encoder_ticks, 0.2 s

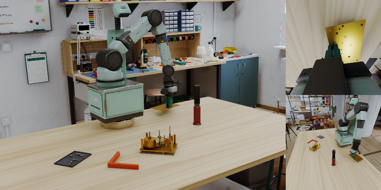R joints -94 49 -8 122 30 11 135, 22 357 56, 1 0 -100, -97 -24 -1, 7. Camera 1736 -913 624, -82 52 -23, 54 84 -4
982,2606,1961,3438,2394,2169,3579,7

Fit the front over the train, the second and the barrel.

980,2561,1944,3453,2382,2199,3569,0
